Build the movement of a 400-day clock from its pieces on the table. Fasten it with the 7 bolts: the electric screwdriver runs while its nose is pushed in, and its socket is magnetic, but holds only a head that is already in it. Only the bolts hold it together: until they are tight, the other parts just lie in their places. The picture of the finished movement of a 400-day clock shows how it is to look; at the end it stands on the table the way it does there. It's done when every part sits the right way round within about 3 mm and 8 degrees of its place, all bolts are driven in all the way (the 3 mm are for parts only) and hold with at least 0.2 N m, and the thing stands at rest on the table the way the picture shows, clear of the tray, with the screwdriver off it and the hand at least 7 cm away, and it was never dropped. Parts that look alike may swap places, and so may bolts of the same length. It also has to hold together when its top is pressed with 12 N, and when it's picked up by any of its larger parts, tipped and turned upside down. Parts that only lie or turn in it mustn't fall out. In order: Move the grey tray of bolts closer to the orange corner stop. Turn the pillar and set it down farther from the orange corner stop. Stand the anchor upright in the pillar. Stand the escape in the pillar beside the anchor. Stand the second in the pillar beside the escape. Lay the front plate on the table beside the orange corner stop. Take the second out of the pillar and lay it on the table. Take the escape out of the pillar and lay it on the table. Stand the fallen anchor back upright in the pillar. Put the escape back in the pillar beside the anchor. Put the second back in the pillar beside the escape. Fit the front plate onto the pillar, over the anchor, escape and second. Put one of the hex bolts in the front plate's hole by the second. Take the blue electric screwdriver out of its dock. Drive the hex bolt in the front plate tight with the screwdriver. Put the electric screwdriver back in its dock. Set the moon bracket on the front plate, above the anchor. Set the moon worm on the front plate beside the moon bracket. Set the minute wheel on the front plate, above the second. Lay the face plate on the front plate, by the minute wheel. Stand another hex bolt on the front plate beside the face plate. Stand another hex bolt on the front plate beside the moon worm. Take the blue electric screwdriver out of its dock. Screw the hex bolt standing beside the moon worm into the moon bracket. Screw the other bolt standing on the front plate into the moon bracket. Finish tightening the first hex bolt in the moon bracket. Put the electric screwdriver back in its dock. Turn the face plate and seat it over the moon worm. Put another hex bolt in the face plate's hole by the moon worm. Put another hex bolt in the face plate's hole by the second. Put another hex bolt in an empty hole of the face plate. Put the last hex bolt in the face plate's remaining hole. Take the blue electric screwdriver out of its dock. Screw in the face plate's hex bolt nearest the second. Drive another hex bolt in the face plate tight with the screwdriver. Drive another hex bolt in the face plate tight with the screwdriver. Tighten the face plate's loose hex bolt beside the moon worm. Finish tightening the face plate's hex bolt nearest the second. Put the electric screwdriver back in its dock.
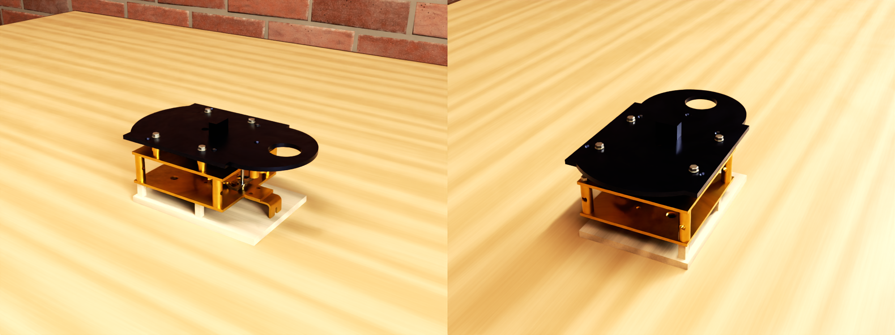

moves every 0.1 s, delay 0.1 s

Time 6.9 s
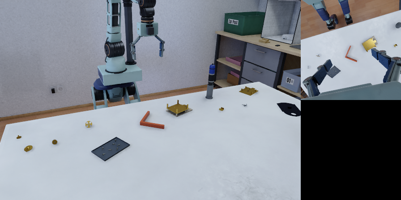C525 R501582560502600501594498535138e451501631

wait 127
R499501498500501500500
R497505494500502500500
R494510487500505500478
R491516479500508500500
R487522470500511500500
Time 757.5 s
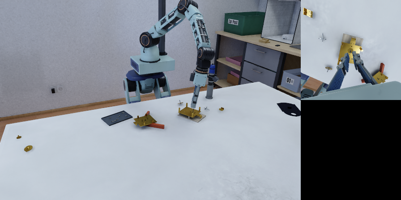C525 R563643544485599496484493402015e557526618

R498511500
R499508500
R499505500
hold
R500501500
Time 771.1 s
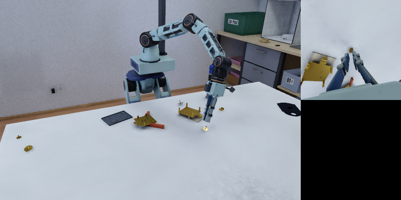C525 R576647514477593470515473405014e564547609

hold
hold
hold
hold
hold
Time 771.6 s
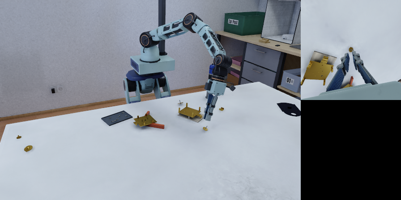C525 R576646514477593470515473405014e564546610

hold
hold
hold
hold
hold
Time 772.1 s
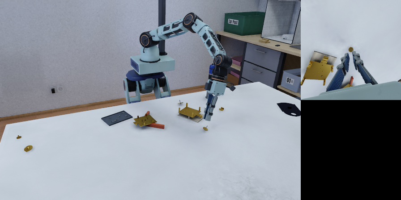C525 R576646514477593470515473405014e564546610

hold
hold
hold
hold
hold
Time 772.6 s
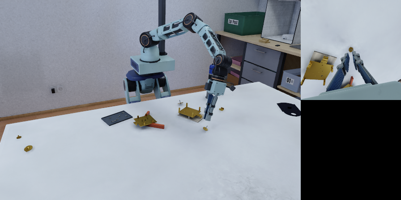C525 R576646514477593470515473405014e564546610

hold
hold
hold
hold
hold
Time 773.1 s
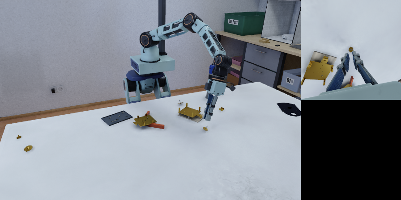C525 R576646514477593470515473405014e564546610

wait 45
R501499500
R503496501502496500500
R505493502504491501522
R508488504506484503500
R513484506508476504500
R514482507511470504500
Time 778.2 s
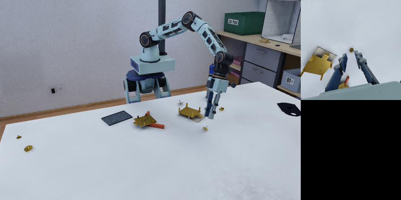C525 R579642515479594472533480408037e563544609

R514483508512467504500
R514486511511465503500
R513489515511464503500
R511491518511464503500
R509494520510465502500
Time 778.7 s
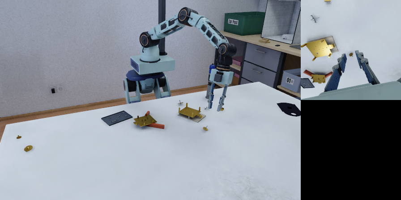C525 R587634522487597482584500445036e557538607

R506496525509465501500
R504498528509465500500
R502501532509463500500
R500504534508464500500
R499506538507464499500
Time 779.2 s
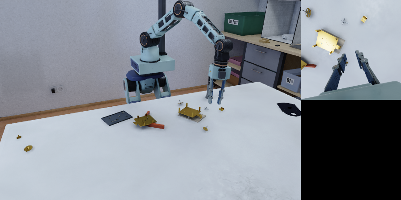C525 R589633538495600492599506511036e550528609

R497508541507464498500
R495511542506465497500
R494515542505466497500
R494519537504472498500
R495522528504478498500
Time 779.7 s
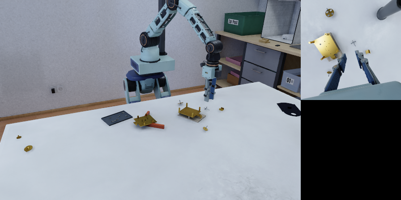C525 R586639560502600500572498569036e541517613

R497523517503487498500
R499522509502494499500
R500516504501498500500
R500510501500499500500
R500504500
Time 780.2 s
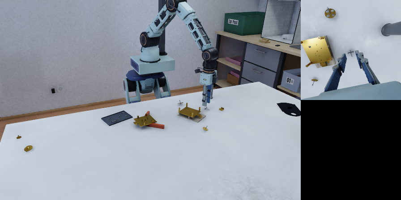C525 R584650567503600504559495581036e540519610

R500501500
hold
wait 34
R500502500
R500505500
R500508500
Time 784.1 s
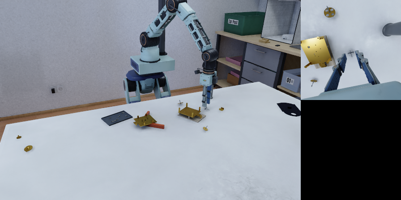C525 R584651567504600504558495581036e540520609

R500511500
R500511500
R500509500
R500506500500499501500
R500504500
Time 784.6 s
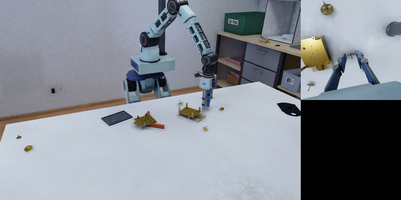C525 R584656567503600504558495581036e541523608

R501502500500500500500
hold
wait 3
R500501500
R500503500
R500505500
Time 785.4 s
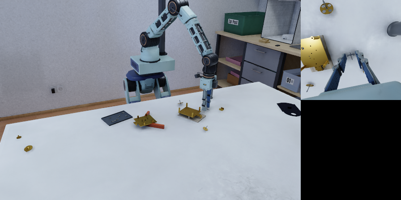C525 R585657567503600504558495581036e542524607

R500504500
R500500500
hold
hold
hold
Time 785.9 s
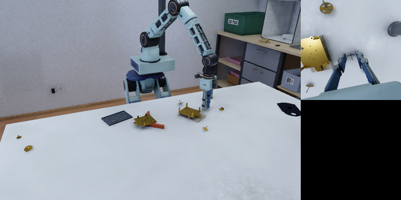C525 R585657567503600504558495581036e542524607

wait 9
R500501500500500500476
hold
hold
hold
hold
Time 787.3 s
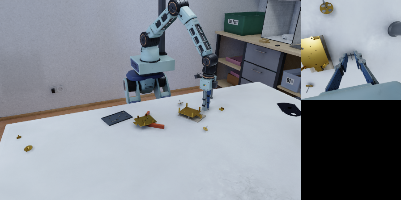C525 R585657567503600504558495581026e542524607

hold
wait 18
R500500500
R500498500
R500495500
R501492501500496500500
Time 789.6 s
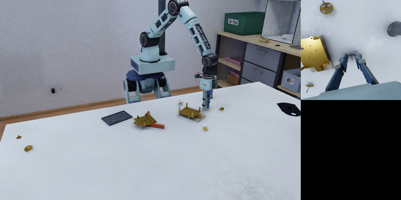C525 R585657567503600504558495581026e542524607

R502491502500490500500
R504493503500483500500
R506495505500475501500
R507498506500470501500
R508500507500466500500
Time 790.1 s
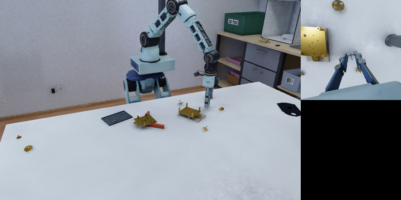C525 R586653569501600505530495595026e541522608

R508501507500464500500
R508502507500464500500
R508502507500464500500
R507502506500466500500
R506503506500471500500
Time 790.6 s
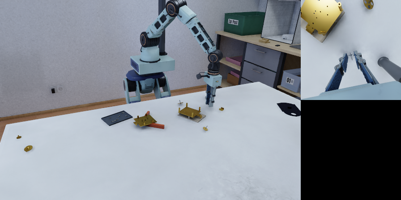C525 R590654572498600504464495593026e539524605

R505504505500478500500
R503504503501485500500
R502503501501492500500
R501502501500497500500
hold
